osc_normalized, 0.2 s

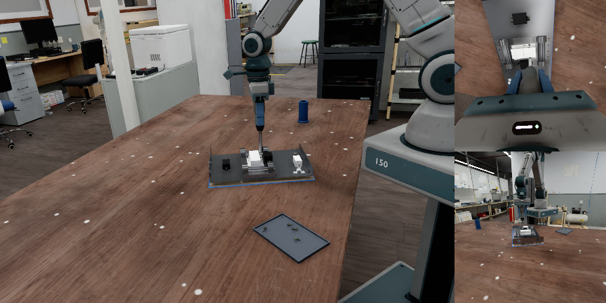R 276 -421 159, 0 0 -100, -51 -86 0, 34. Base. Camera 864 394 497, -45 -80 -40, -85 52 -7

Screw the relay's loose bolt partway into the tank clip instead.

[0.087, -0.059, 0.060, 0.000, 0.000, 0.000, 1.00, 0.000, 0.000, 0.000]
